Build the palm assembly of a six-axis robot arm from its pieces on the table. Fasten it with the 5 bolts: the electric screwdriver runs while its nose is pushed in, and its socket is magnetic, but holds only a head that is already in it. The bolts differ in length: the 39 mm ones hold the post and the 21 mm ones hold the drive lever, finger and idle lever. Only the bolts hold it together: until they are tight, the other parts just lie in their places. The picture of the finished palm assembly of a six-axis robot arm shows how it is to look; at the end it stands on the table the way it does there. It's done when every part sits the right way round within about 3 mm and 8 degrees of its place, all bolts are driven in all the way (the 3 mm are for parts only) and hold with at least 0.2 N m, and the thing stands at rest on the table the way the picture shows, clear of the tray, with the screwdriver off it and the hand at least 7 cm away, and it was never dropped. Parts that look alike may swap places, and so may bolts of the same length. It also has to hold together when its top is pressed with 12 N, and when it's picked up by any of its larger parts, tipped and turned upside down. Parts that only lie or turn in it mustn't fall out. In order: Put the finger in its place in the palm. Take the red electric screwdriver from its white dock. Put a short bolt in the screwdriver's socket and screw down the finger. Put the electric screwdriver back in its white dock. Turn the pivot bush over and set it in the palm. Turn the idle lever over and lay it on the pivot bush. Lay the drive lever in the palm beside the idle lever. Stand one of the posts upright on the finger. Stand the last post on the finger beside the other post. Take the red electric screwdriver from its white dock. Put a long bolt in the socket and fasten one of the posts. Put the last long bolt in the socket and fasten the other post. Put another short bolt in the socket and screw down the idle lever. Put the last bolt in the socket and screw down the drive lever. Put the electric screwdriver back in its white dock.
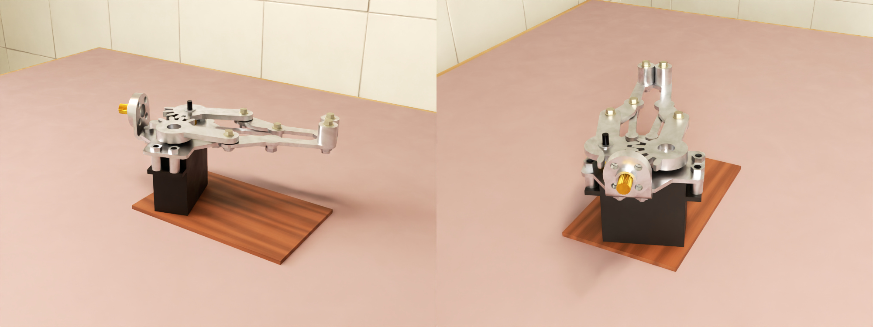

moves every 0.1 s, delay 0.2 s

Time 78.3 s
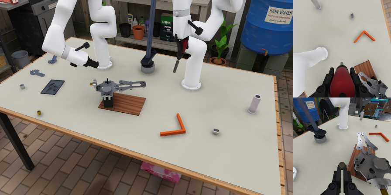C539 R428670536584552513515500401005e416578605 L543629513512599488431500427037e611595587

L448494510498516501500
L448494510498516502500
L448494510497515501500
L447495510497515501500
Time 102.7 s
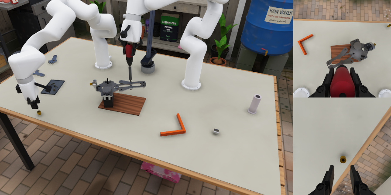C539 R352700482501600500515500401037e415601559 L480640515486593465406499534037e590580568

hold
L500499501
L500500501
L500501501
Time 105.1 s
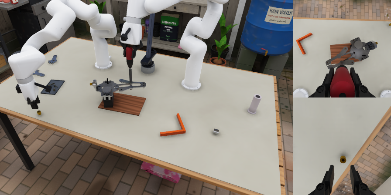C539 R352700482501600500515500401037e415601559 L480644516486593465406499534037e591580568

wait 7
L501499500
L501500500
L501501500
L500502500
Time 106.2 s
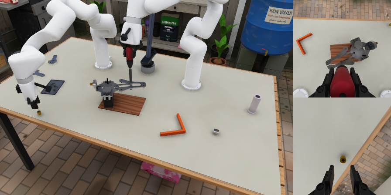C539 R352700482501600500515500401037e415601559 L480644516486593465406499534037e591580568

L500503500
L500504500
L500505500
L500506500
L500506500
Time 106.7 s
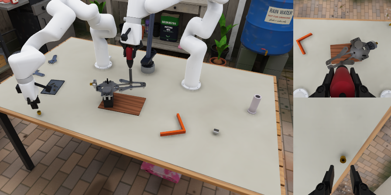C539 R352700482501600500515500401037e415601559 L480644516486593465406499534037e591580568

hold
hold
hold
L500505500
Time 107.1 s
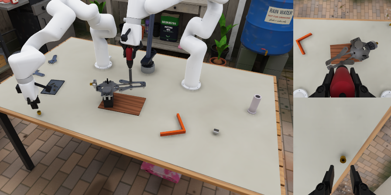C539 R352700482501600500515500401037e415601559 L480644516486592465406499534037e590580568

hold
hold
hold
hold
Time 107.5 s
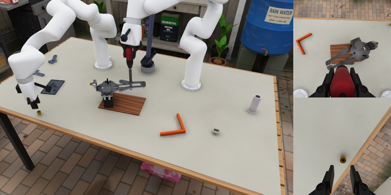C539 R352700482501600500515500401037e415601559 L480645516486592465406499534037e590580568

hold
hold
hold
hold
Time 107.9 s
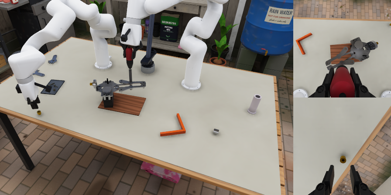C539 R352700482501600500515500401037e415601559 L480645516486592465406499534037e590580568

hold
hold
hold
hold
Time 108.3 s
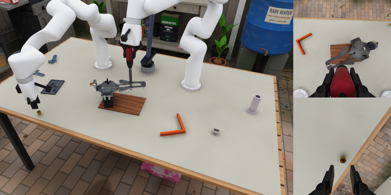C539 R352700482501600500515500401037e415601559 L480645516486592465406499534037e590580568

hold
hold
hold
hold
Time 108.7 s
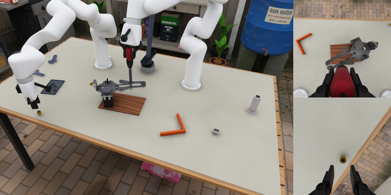C539 R352700482501600500515500401037e415601559 L480645516486592465406499534037e590580568

hold
hold
hold
hold
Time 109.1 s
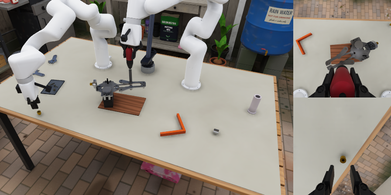C539 R352700482501600500515500401037e415601559 L480645516486592465406499534037e590580568

hold
hold
hold
hold
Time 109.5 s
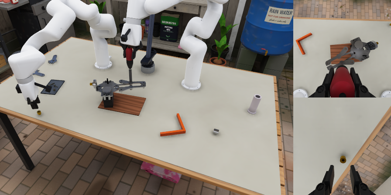C539 R352700482501600500515500401037e415601559 L480645516486592465406499534037e590580568

hold
hold
hold
hold
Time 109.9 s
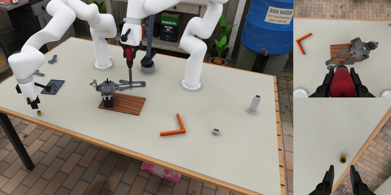C539 R352700482501600500515500401037e415601559 L480645516486592465406499534037e590580568

L500501500
L500499500
L500496500
L500492500
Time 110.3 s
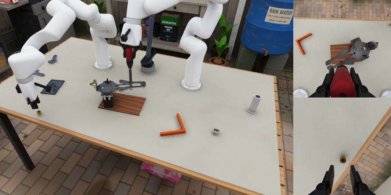C539 R352700482501600500515500401037e415601559 L479644516486593465406499534037e590580568

L504491501
L510491504
L518499507
L523502510
